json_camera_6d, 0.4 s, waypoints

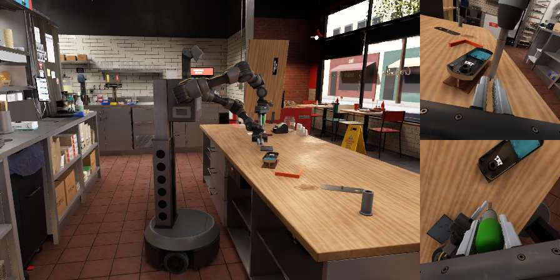R 353 -113 1968, 2 98 18, -66 15 -74, 35. L 353 25 2010, -8 41 -91, -100 -1 8, 11. Base. Camera 1272, 0 -98 -19
{"right": {"position": [0.353, -0.113, 1.968], "rotation": [0.750, 0.103, -0.653, -0.661, 0.147, -0.736], "gripper": 0.035}, "left": {"position": [0.353, 0.025, 2.010], "rotation": [-0.023, -0.912, -0.409, -0.997, -0.010, 0.079], "gripper": 0.011}, "base": [0.000, 0.000, 0.000]}

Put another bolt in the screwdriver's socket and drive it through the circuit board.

{"right": {"position": [0.353, -0.123, 1.968], "rotation": [0.750, 0.103, -0.653, -0.661, 0.147, -0.736], "gripper": 0.000}, "left": {"position": [0.354, 0.013, 2.037], "rotation": [-0.024, -0.913, -0.408, -0.997, -0.009, 0.080], "gripper": 0.011}, "base": [0.000, 0.000, 0.000]}
